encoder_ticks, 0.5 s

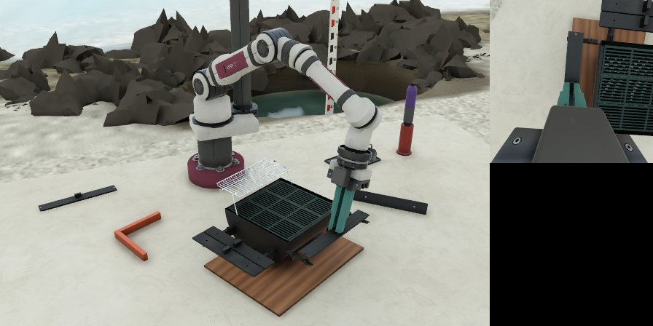R joints -23 53 62 -39 77 71, 515 142 122, 13 -25 -96, -88 -47 0, 7. Camera 1349 -300 773, -85 24 -47, 29 96 -3
1790,2653,2749,1599,2920,2852,7

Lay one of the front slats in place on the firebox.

1789,2662,2753,1606,2902,2862,0
